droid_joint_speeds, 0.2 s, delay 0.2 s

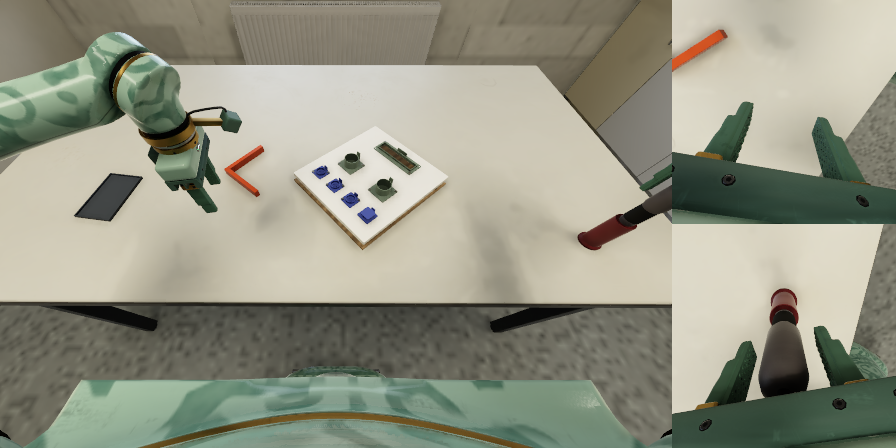R joints 131 82 -125 79 -118 104 -142, 443 -602 165, 0 -1 -100, -96 -26 0, 58. L joints 93 53 -83 113 -132 114 -58, 470 240 149, 0 1 -100, -99 -16 0, 60. Torso joints 255. Base. Head 0 58. Camera 170 0 515, 53 0 -85, 0 -100 0

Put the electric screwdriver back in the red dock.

[0.16, -0.02, 0.06, -0.03, -0.16, 0.31, -0.15, 0.47, 0.00, 0.00, 0.00, 0.00, 0.00, 0.00, 0.00, 0.46, 0.000, 0.000, 0.000, 0.00, 0.00, 0.00]
